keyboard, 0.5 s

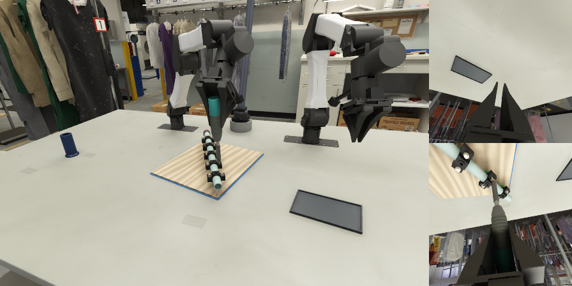R -3 205 595, -26 77 -58, 92 1 -40, 31. L 366 253 564, -2 91 -42, 100 0 -5, 12. Camera 381, -2 41 91, 100 4 0

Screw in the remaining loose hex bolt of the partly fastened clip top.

R> a1 r5 w1 x10
